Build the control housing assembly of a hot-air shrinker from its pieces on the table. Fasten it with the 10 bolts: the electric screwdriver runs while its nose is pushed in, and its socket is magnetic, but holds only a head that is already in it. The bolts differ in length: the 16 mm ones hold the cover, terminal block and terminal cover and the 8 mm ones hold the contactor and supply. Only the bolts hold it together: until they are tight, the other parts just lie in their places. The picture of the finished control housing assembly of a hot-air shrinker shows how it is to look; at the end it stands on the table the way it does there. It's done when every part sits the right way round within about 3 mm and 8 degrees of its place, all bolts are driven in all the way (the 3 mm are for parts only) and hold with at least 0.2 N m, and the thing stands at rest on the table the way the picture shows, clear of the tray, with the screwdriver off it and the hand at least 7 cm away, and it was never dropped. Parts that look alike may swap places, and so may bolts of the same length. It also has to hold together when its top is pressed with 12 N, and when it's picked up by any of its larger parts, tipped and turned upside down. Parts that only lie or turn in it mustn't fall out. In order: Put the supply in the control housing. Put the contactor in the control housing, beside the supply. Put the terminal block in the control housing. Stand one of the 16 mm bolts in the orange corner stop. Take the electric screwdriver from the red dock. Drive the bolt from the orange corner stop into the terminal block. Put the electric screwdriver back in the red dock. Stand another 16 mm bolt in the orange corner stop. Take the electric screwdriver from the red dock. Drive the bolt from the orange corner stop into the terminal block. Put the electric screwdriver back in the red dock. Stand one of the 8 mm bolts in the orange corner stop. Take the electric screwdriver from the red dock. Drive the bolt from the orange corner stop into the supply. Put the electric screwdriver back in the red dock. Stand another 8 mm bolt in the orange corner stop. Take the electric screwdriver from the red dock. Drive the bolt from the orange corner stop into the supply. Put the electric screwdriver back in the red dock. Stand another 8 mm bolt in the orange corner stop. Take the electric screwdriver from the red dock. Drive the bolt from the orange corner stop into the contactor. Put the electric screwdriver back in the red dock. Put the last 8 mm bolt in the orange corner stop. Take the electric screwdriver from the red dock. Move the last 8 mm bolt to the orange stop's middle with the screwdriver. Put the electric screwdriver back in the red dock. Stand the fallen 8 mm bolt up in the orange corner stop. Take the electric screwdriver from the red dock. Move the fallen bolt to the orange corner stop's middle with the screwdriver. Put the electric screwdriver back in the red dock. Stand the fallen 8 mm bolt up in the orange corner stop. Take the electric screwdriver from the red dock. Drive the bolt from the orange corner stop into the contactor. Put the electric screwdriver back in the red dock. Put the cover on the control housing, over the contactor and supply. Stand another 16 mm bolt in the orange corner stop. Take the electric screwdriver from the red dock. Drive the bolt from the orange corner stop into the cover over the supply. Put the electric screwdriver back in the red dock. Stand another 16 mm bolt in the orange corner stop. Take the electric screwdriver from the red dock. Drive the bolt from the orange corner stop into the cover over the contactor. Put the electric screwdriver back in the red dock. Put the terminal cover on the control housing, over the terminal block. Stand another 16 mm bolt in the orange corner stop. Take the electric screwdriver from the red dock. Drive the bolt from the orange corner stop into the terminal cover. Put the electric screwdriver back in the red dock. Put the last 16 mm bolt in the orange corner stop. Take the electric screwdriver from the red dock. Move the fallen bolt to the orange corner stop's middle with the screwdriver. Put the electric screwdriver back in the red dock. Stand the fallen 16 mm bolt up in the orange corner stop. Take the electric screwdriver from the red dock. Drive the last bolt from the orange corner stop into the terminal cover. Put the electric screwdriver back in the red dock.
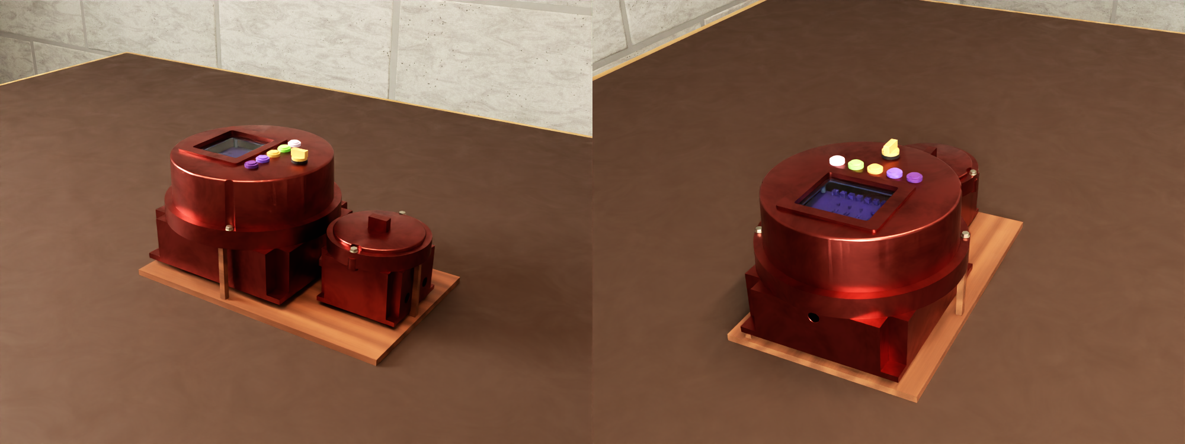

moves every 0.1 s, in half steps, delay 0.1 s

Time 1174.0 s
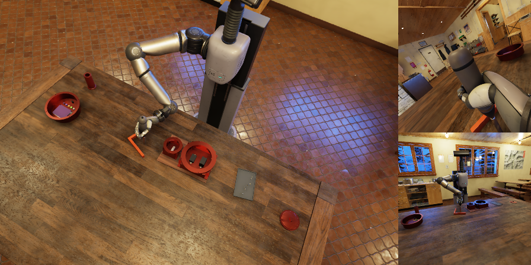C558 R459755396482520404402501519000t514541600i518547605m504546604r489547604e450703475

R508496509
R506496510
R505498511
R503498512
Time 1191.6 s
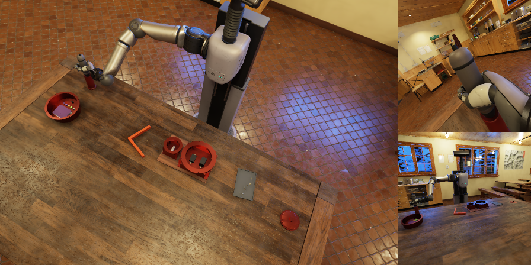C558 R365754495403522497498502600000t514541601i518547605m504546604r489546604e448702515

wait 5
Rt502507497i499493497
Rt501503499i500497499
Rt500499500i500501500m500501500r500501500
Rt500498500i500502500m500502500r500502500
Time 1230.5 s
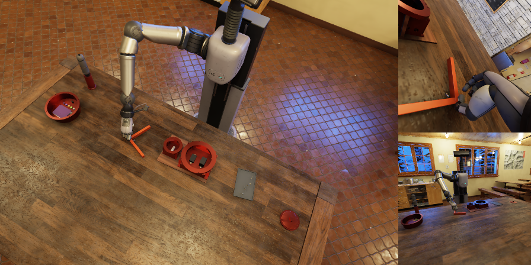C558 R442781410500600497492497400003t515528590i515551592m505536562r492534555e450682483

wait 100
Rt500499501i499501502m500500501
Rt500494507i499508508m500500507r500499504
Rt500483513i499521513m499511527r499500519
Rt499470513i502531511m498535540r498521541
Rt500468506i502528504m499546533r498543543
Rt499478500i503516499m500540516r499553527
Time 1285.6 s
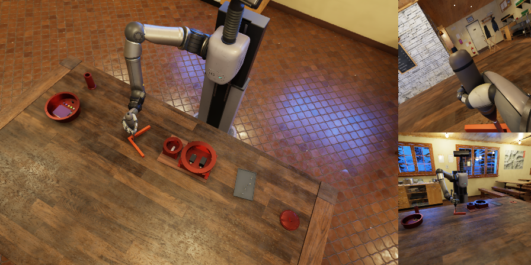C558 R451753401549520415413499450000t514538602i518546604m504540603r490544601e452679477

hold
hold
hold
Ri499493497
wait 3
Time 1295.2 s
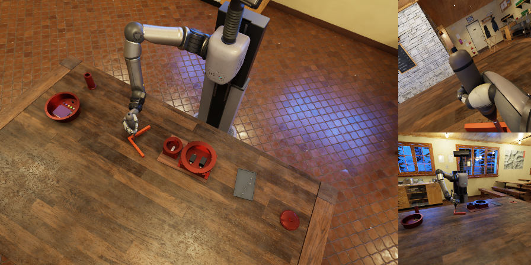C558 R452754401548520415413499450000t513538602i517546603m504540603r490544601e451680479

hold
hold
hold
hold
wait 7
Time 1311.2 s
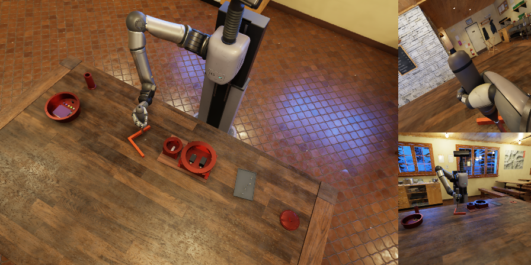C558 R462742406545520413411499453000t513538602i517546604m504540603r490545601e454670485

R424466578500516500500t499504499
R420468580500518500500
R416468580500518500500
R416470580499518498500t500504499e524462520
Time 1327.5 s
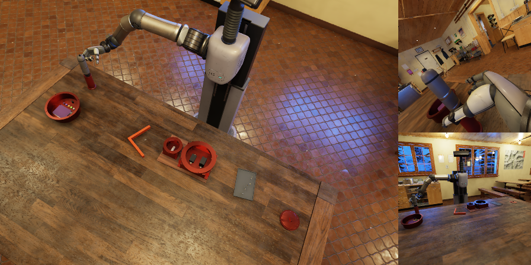C558 R378753507486515402401502515060t512490603i513587604m505537565r492534562e450693521

hold
hold
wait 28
R502494496499502498500t500508501i500494501
R503482493t501512498i500488494
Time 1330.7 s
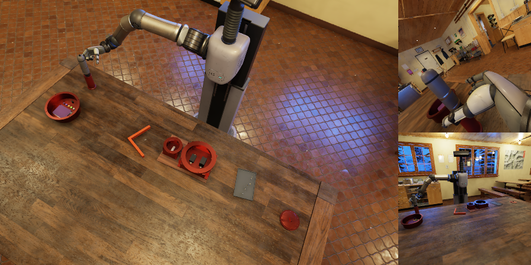C558 R378753507486515402401502515059t512490603i513587604m505536562r492534556e450693521

R502462487501504494500t500515491i500488491
R498438482505506492500t500512487i500492488
R495414473504510488500t500510489i501493490
R493394462507514484500t501511493i501490494
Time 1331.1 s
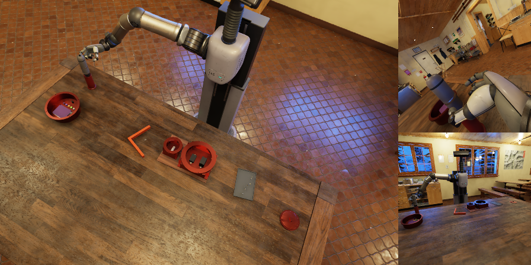C558 R377747506484516403402505517036t513506597i513572597m505536562r492534556e449687516

R487384452507516481500t501511497i501490497
R481386443508518479500t501512499i501491499
R471400434507520477500t501509500i501488500
R459420419508520474500i501495500e536446414
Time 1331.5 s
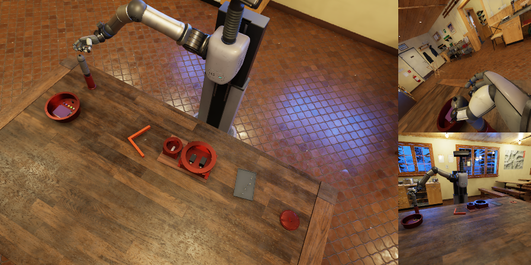C558 R375728498477522405405515526018t514518590i514561592m505536562r492534556e453669502

R448442405508520471500t500503500i500495500
R442468395510522470500t500502500i500499500
R444492387510522470500t500499499i501493498m500500499r500500499
R454510385512522469500t501507496i503486494m500500498r500500497e505526421
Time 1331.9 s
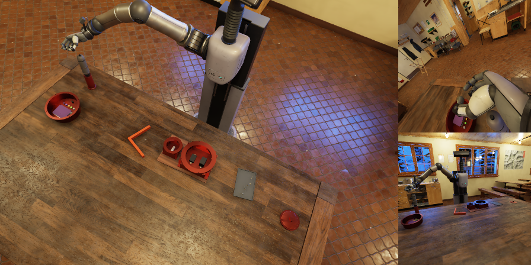C558 R365717483470531410413529539008t514525591i515554592m505536562r492534556e458661487

R470524384512522469500t502514492i504482489m500500497
R492532380513522468500t501513494i502488493m500500497
R512538382513520468500t499497502i498510506m500500502r500500502e525544404
R535538386514520470500m500500502
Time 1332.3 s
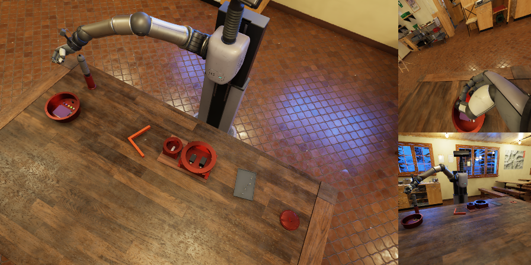C558 R358721462466543417426542552000t515532586i517541586m505536559r492534553e460666473

R553540396515518472500t499495503
R573540405515518472500t500497502i499504501m500500501
R584540415516516473500e565534415
R589542424517516475500
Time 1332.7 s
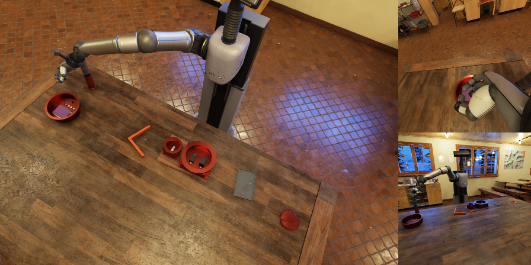C558 R366729443467557425441549564003t514528590i515551592m505536561r492534555e467673455

R592546429519514474500
R594552432520512476500
R598558437521512477500
R599560443522512479500e565548453
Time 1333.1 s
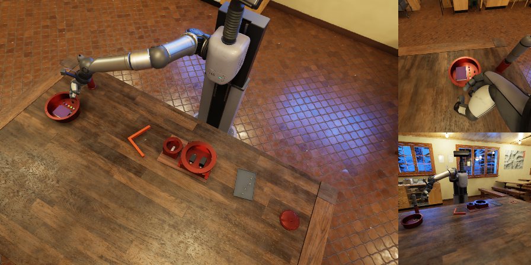C558 R381738429470570435455550574004t515527590i515552592m505536562r492534555e479679442

R599560448522510479500
R601562454522510479500
R601562458525508480500
R603564465526508481500
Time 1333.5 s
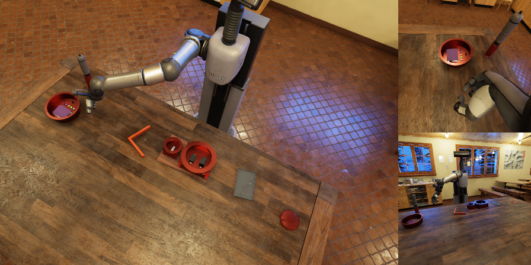C558 R399750419476581447466544583004t515527590i515552592m505536562r492534555e491687434

R604562466527506483500
R605562472528506485500
R608560477530506484500e540516489
R610558484531504485500e526486496
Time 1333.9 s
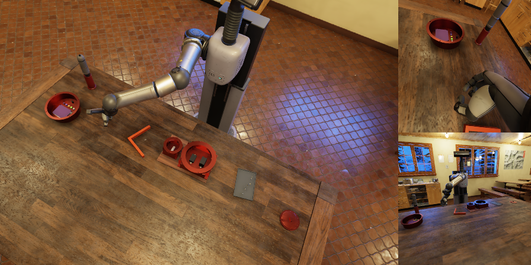C558 R417762413484591462475533591004t515527590i515552592m505536562r492534555e501694430

R585538489523502488500e512474500
R550518493
hold
hold
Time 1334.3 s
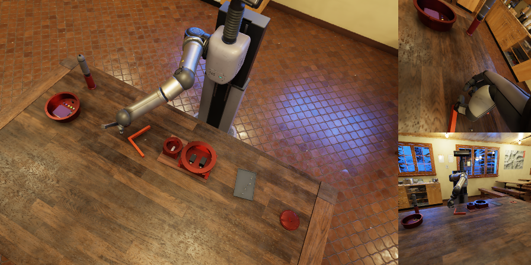C558 R433770411490597476479521595004t515527590i515552592m505536562r492534555e504692429

R501498502500500500500
hold
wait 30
R502500499
R505506490494496499500
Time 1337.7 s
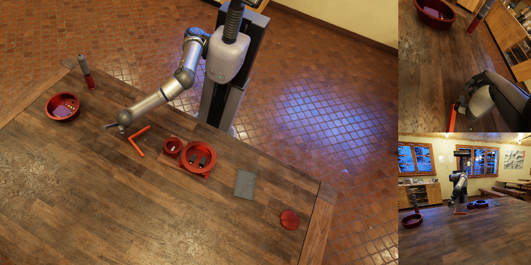C558 R433770411491597477479521595004t515527590i515552592m505536562r492534555e504692429

R509516473486488497500
R516526450475478494500
R525534426464470492500e489486505
R534536403454464493500
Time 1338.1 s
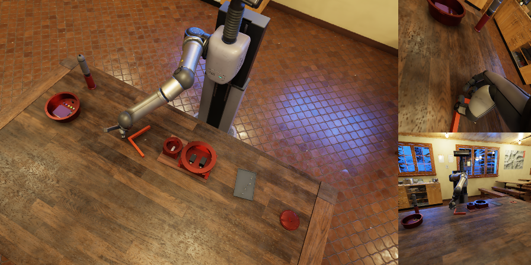C558 R435774404496594467471531591004t515527590i515552592m505536562r492534555e504692429

R542528382444460497500
R550514368436460502500
R553494359431464510500
R555470358429470518500
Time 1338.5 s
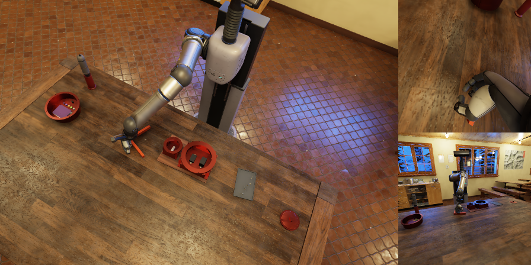C558 R442778382508577437452558566004t515527590i515552592m505536562r492534555e502689430

R552448364431480526500
R547428379437490532500
R543414398447502535500
R538406420458512535500e483466515
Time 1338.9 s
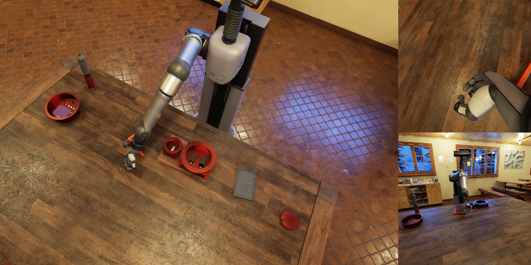C558 R450769358506548413435569533004t515527590i515552592m505536562r492534555e499684432

R533408444471518532500e485470514
R528414466482522528500e483472515
R524424482490522522500e487474513
R522436494496522517500e492478510
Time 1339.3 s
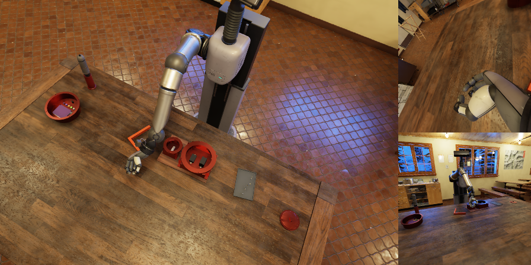C558 R455752347488532406426560530004t515527590i515552592m505536562r492534555e496678434

R519450500502518511500e494482509
R518462503504514507500
R512476504503510505500e498492504
hold
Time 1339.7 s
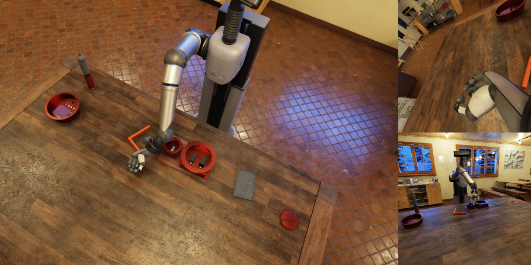C558 R458744347476532408426555539004t515527590i515552592m505536562r492534555e495674436

hold
R501498502500500500500
R503498501
hold
hold
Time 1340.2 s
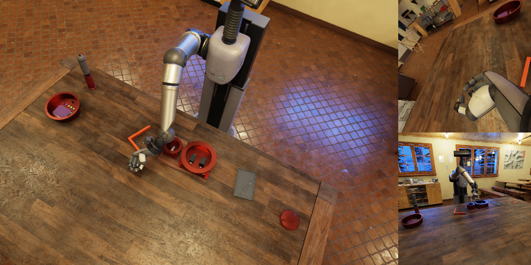C558 R458743347475532409426554540004t515527590i515552592m505536562r492534555e495674436

hold
R499500503
R487510517506508499500
R467532546520522497500
R449560585538536493500e459522506
R445588628559548485500
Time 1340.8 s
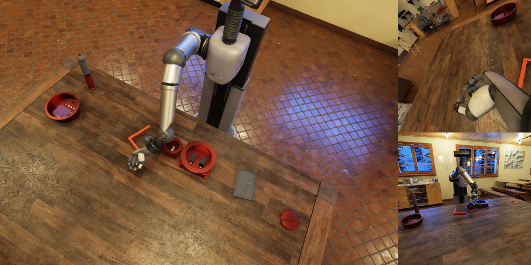C558 R456745350470536412428553546004t515527590i515552592m505536562r492534555e494674437

R456606668579554472500e429540518
R485612693595552455500
R520600699601544439500
R548574684597534428500
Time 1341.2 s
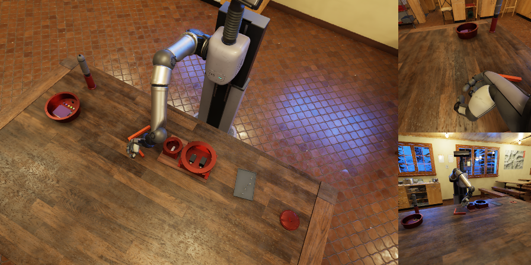C558 R448764378457573447455533583004t515527590i515552592m505536562r492534555e482680440

R562546652580524427500
R558522608558516438500
R540508565534508460500
hold
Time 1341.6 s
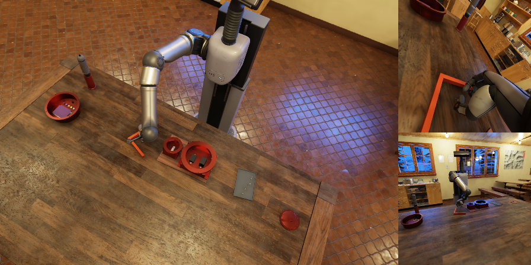C558 R458776408491599497478501598004t515527590i515552592m505536562r492534555e472687445

hold
hold
hold
hold
R503498501500500500500
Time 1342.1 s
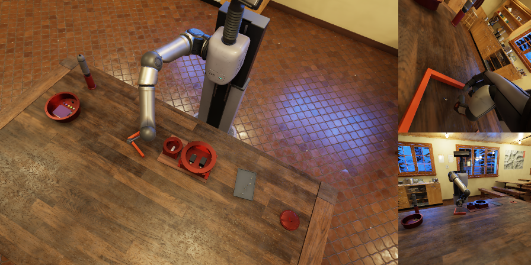C558 R461776411499600503479497598004t515527590i515552592m505536562r492534555e471688445

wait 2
R501504502
R501514502
R501528502
R502538499
R502542499
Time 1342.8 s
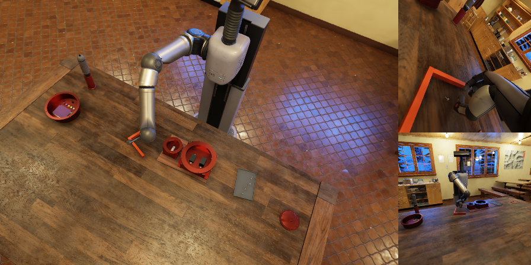C558 R460779412499600503479497598004t515527590i515552592m505536562r492534555e471690445

R502536499
R501526502
hold
hold
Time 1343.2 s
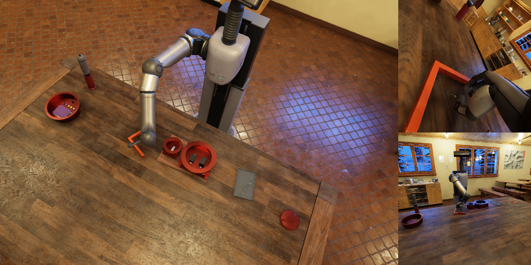C558 R460786411499600503479496598004t515527590i515552592m505536562r492534555e472695443

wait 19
R503502501
R502506499500498500500
R502510499500496500500
R500510500500496500500
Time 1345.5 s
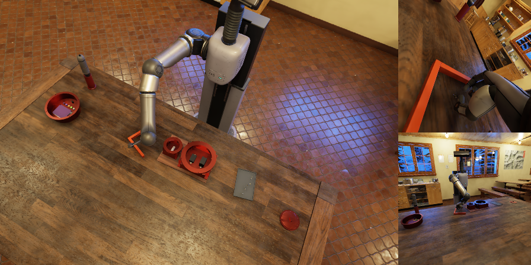C558 R460786411499600503479497598004t515527590i515552592m505536562r492534555e472696443

R500510500500496500500
R499510498
R502510499500498500500
R502510499500498500500
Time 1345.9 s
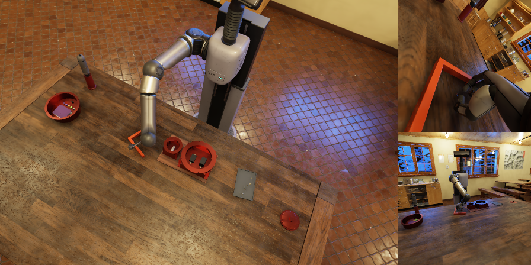C558 R460789411499600503477497597004t515527590i515552592m505536562r492534555e472698443

R503508501
R502508499
R503506501
R501504502
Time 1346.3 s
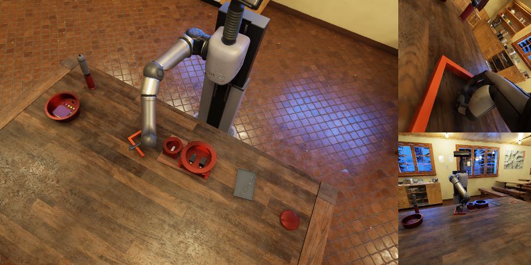C558 R460791411499600503476496597004t515527590i515552592m505536562r492534555e473699442

R501504502
R501504502
R501504502
R500504500
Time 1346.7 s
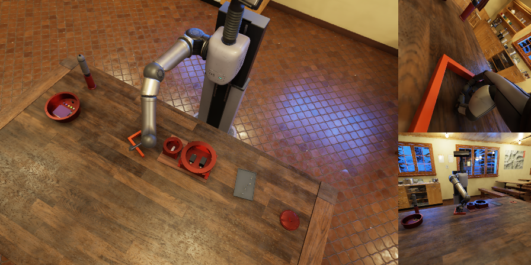C558 R460792411499600503476497597004t515527590i515552592m505536562r492534555e473700442

hold
R503498501
Rt500500501
hold
